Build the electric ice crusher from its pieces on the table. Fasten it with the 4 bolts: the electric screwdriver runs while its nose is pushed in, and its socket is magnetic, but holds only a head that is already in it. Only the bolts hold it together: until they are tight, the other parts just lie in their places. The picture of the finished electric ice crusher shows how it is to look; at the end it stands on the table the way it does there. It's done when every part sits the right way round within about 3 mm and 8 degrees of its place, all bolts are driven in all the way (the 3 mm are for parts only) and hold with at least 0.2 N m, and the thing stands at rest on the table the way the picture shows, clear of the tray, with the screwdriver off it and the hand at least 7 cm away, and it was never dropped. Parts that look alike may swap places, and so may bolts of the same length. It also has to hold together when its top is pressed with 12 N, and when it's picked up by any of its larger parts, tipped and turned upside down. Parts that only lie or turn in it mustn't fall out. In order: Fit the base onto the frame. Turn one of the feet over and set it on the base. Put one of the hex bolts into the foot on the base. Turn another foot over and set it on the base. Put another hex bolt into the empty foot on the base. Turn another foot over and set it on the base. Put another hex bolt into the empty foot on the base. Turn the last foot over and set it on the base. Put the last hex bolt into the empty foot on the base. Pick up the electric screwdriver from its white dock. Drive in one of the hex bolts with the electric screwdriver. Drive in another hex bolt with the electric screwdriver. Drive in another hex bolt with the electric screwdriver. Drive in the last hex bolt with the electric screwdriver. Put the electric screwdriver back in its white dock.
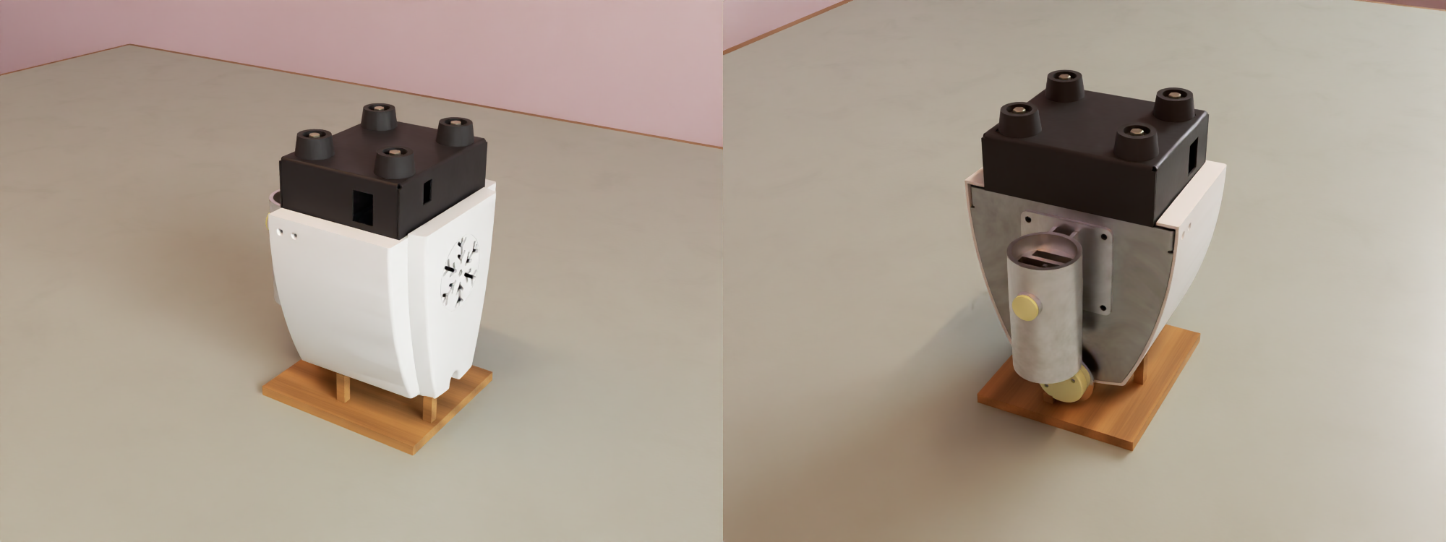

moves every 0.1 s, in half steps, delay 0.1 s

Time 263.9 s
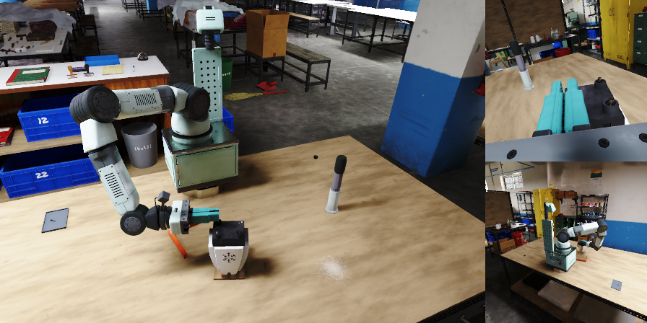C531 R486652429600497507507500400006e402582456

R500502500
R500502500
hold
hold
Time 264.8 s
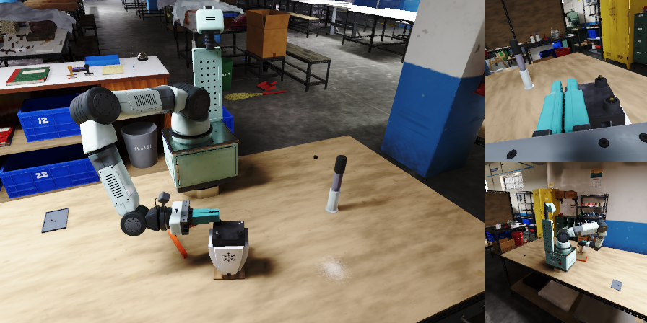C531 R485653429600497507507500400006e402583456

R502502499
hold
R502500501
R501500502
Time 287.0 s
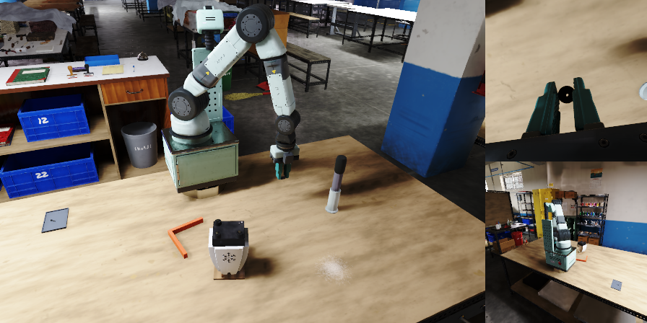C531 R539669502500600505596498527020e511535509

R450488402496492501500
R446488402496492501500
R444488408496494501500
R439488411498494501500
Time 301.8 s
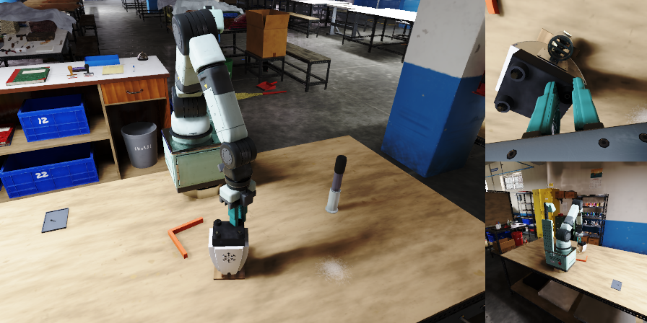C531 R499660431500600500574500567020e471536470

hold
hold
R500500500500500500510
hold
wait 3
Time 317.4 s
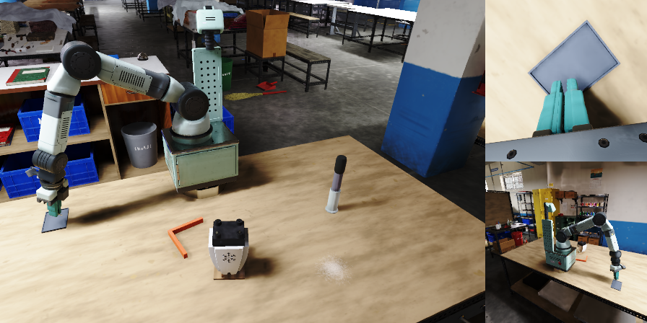C531 R340687470476597504516500599006e385558489

R591464475504488499500
R591468473504488499500
R589470474502488499500
R591468473502488499500
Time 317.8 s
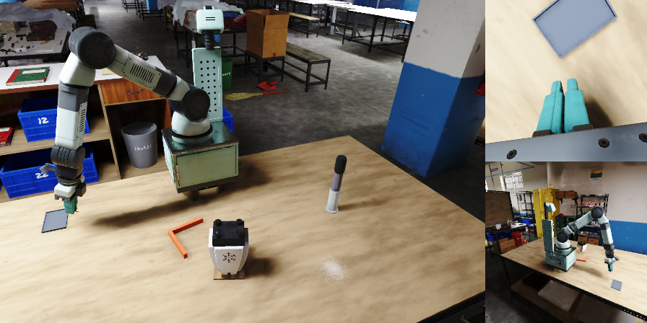C531 R359679464476597504508497600006e399547481

R593468473502488499500
R593470475504488499500
R595472474504488499500
R593472473502488501500
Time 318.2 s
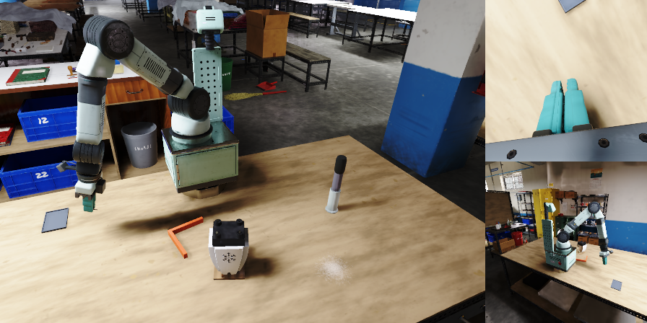C531 R378672459476597504499496600006e414540477

R588474476502490501500
R591474475502488501500
R595474474502488501500
R593472473502488501500
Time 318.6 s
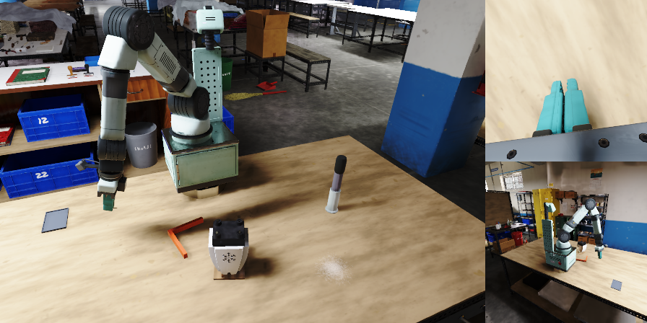C531 R397667453475597503491494599006e429534475

R593472475502488501500
R595474474501488502500
R595476474498488506500
R593476473498488508500
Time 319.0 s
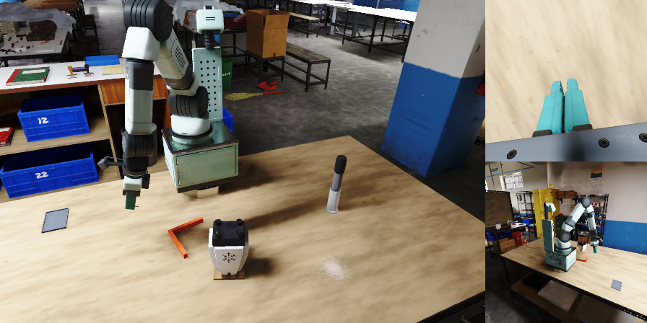C531 R417661448473596502482493598006e442529477

R593474473495486509500
R596474472492486512500
R595476474488486519500
R595474474484486525500
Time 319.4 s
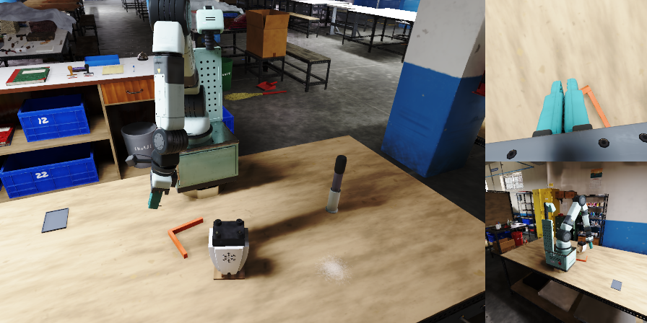C531 R437655442466594496473495596006e457526480

R597474475481486530500
R600472473477486535500
R604472474473486542500
R599474475472486546500
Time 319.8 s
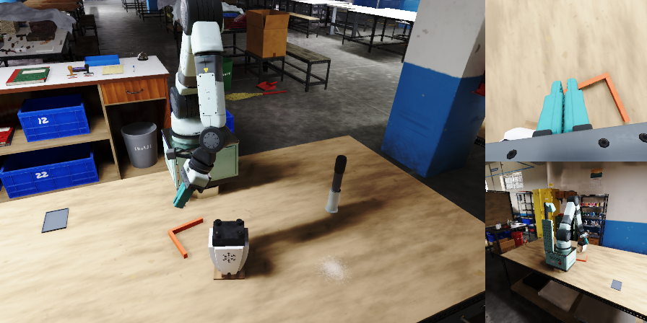C531 R457650437449583480464500593006e477528483

R604478474471486550500
R603480476473488550500
R607486477472488552500
R606490479471488554500
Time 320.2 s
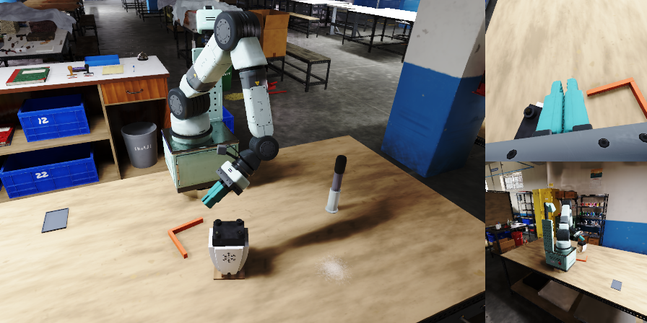C531 R479645432427555459454504589006e500539485

R602498480471490556500
R600506480471492556500
R584514483475494549500
R567518486480496540500
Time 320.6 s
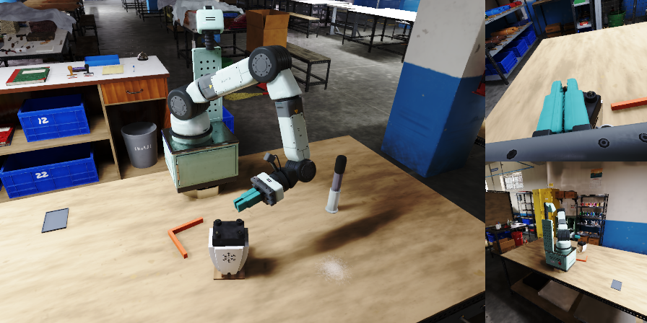C531 R501643427417515446446503584006e524563487

R541522487486498527500
R520522487494500515500
R505516491498500506500
R500508494
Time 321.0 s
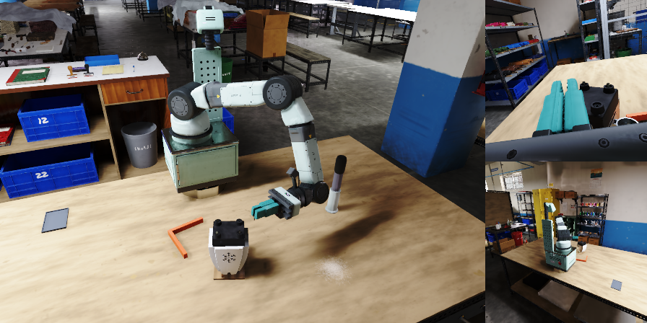C531 R511647425417492444444500583006e533582488

hold
R498502499
hold
hold
hold
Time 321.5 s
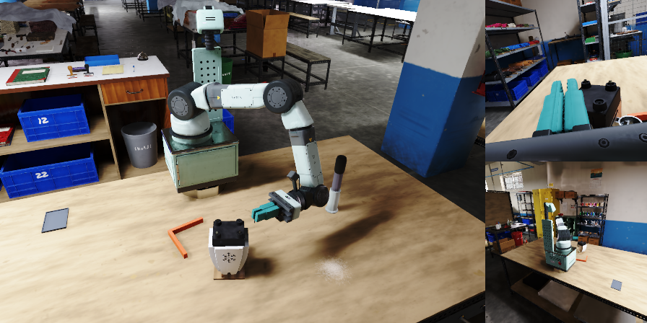C531 R511649424417491444444500583006e533583487

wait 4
R498500501
R493500502
R486500506
R479500508
R476500512
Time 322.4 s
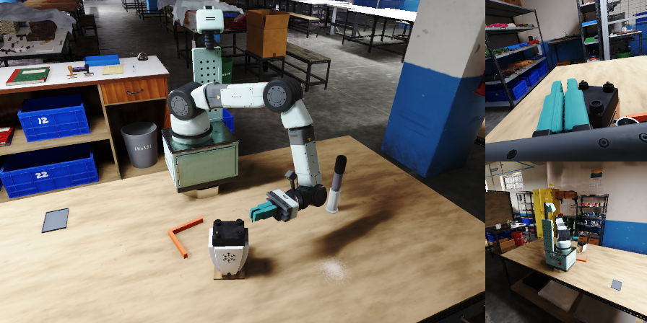C531 R508649425417491444444500583006e533582487

R473502513
R475504515
R475504513
R478506510
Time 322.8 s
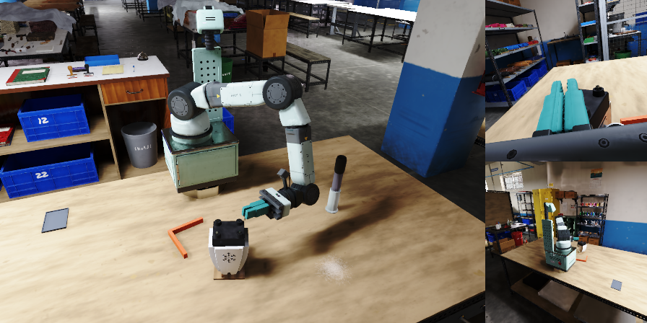C531 R503649428417491444444500583006e532580488

R483508508
R490510505
R493510504
hold
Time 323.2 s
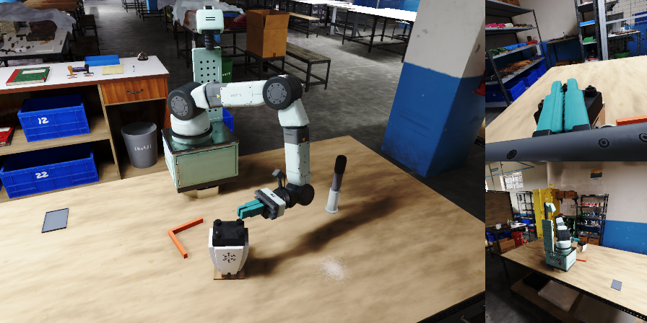C531 R500651429417491444444500583006e532580488

R498504501
R500502500
hold
hold
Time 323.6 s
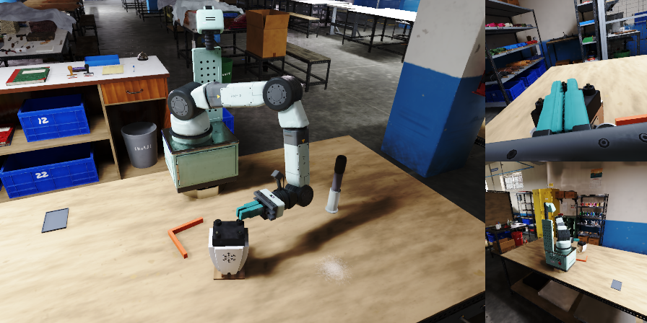C531 R500652429417491445444500583006e532581488

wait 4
R500502500
hold
hold
hold
R500502500
hold
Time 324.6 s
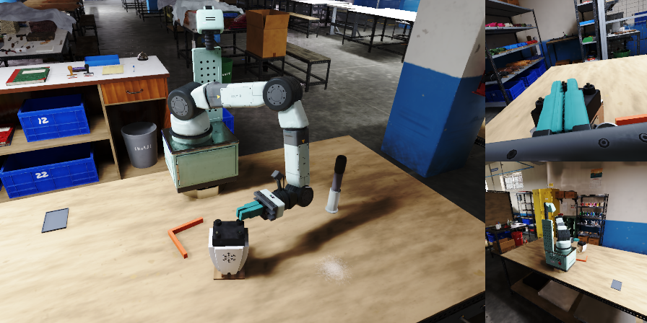C531 R500652429417491445444500583006e532581488

R500502500
hold
R500502500
R501502498
hold
R502502501
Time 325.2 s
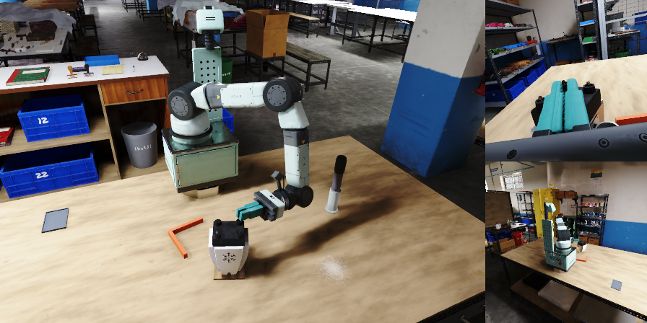C531 R500652429417491445444500583006e533582488

hold
R499502502
hold
R498502501
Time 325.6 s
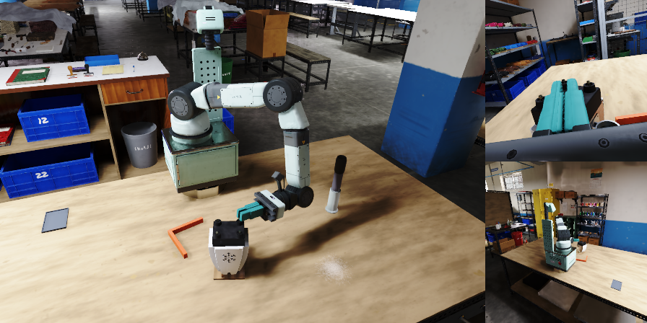C531 R500653429417491445444500583006e533582488

R498502499
R499502498
hold
R502500501
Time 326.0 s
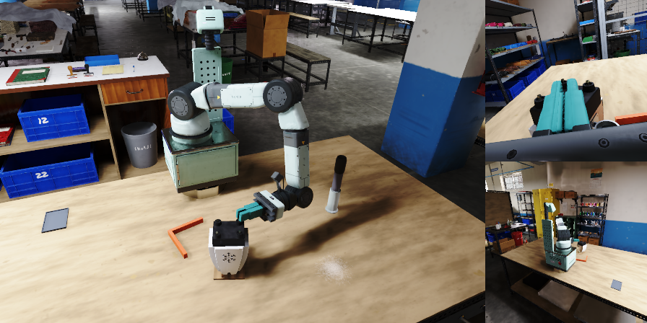C531 R500653429417491445444500583006e533583487

hold
hold
hold
hold
Re514508523
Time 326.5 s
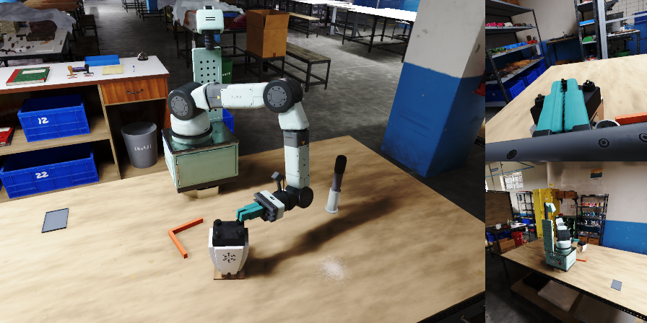C531 R500653429417491445444500583006e533583488

hold
hold
R500502500500500500500
hold
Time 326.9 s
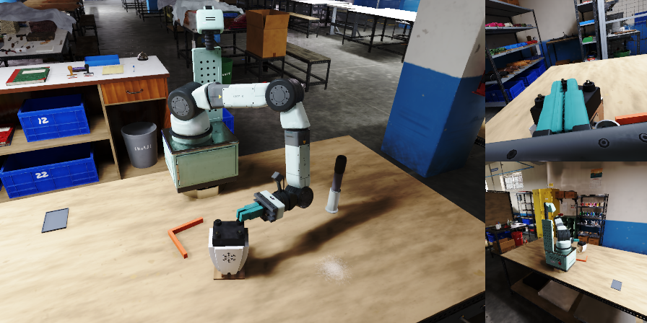C531 R500653429417491445444500583006e534584491

R500500500
hold
hold
hold
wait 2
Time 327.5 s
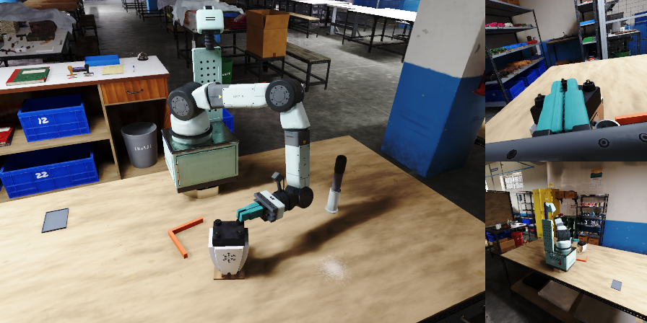C531 R500653429417491444444500583006e534584491

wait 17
R500500500500500500514
hold
hold
hold
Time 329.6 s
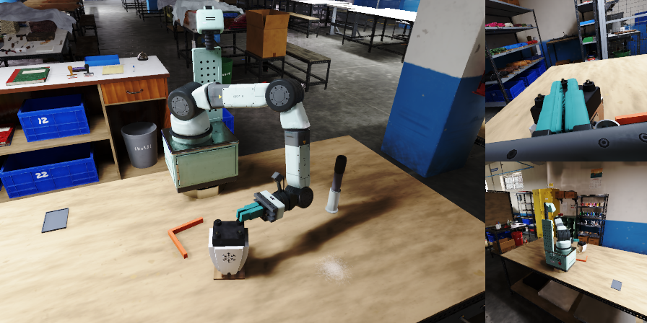C531 R500653429417491444444500583014e534584491

hold
hold
hold
hold
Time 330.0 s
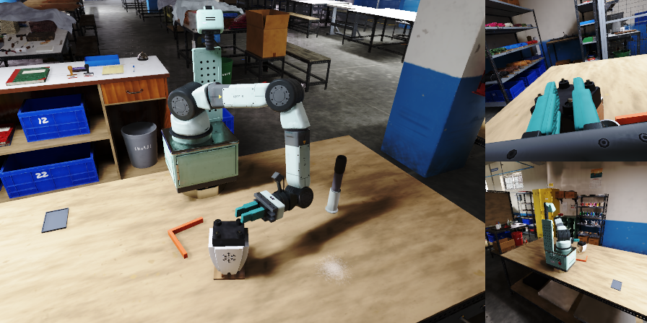C531 R500653429417491444444500583020e534584491

hold
hold
hold
hold
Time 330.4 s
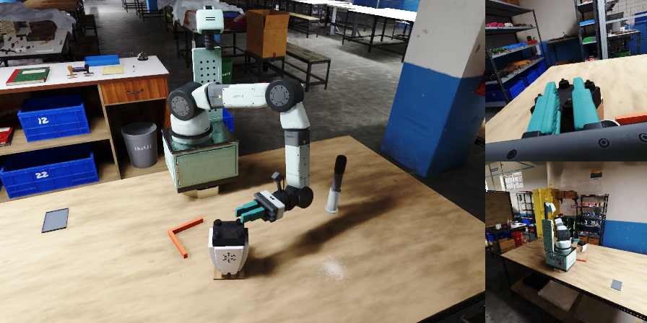C531 R500653429417491444444500583020e534584491

hold
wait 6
R500492500
R503482503500500500540
R517466513500500500540
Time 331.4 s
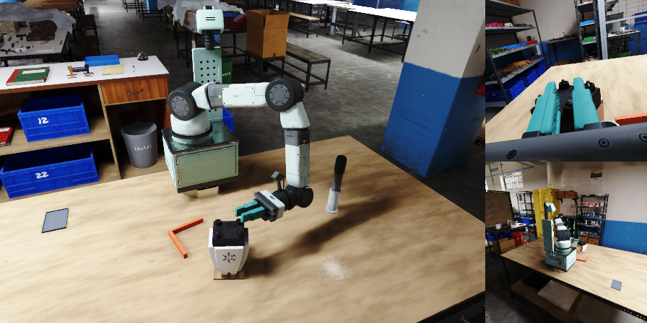C531 R500652429417491444444500583020e534583491

R536454525502500499540
R559452540507500492540
R576458554511500483530
R584464560518500474500
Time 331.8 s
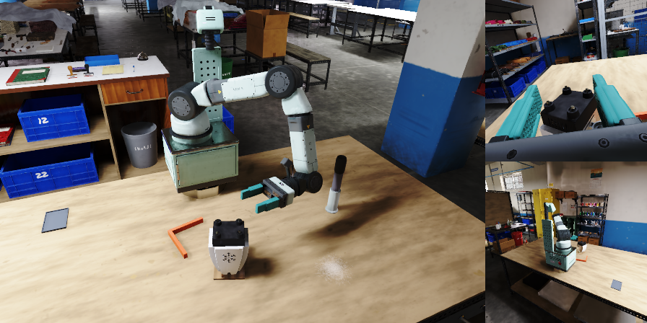C531 R509643436417496444444500583072e534575495

R588470564524500469500
R588474564525500466500
R588478564525500464500
R586480561525500464500
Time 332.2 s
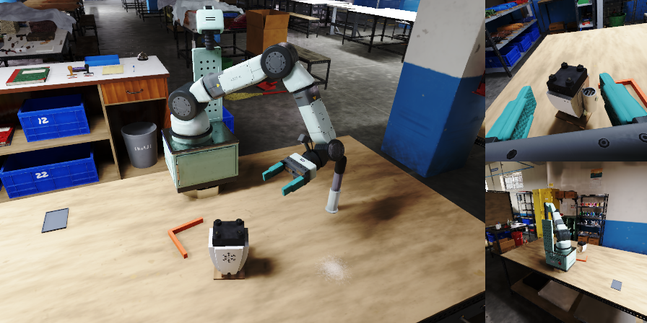C531 R527637449420524445444499583080e530561503

R586480561527500466500
R588480564527500464500
R586484561525500466500
R589484564525500464500
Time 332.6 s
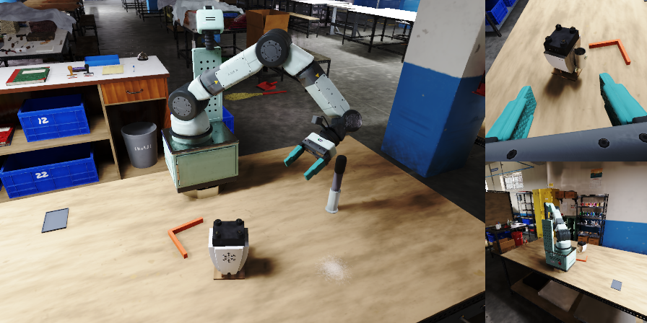C531 R546633462430553453443498582080e526552506

R586488563525500466500
R586488563525498464500
R586492563525498464500
R589496564525500464500
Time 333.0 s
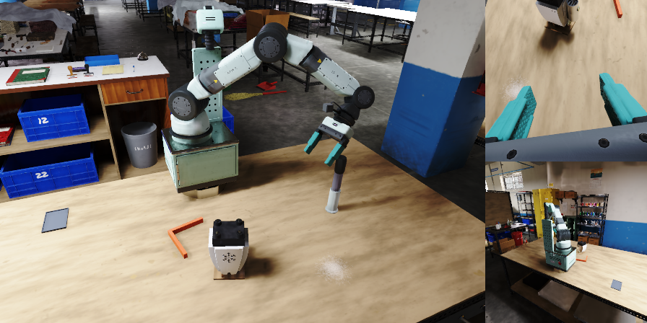C531 R564630475447577464442498581080e524548508

R588504564525500466500
R582526560527498464500
R574548553525498464500
R558574538525500464500
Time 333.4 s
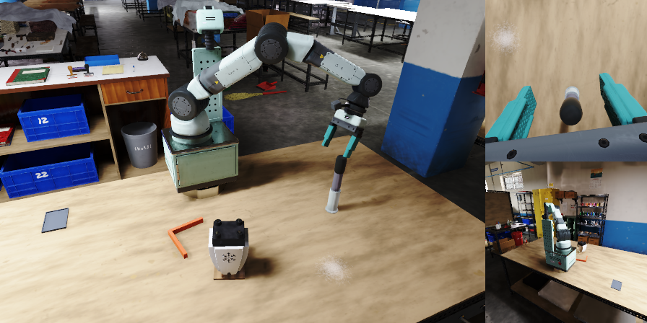C531 R582633488469593479440498580080e524549508

R536590525525500464500
R517590511522500467500
R507576504519498472500
R500558500514498481500
